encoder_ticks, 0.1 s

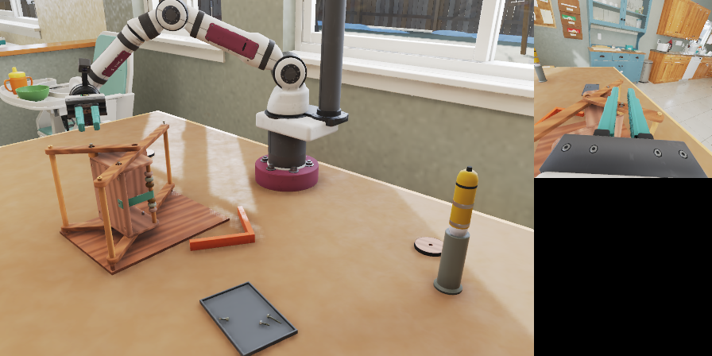R joints 42 58 75 33 122 2, 472 -110 993, 42 90 -9, 91 -42 2, 16. Camera 865 758 1261, -66 -64 -40, -69 72 0
2522,2706,2902,2420,3437,2071,16

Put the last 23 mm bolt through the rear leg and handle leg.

2524,2703,2898,2416,3444,2073,16
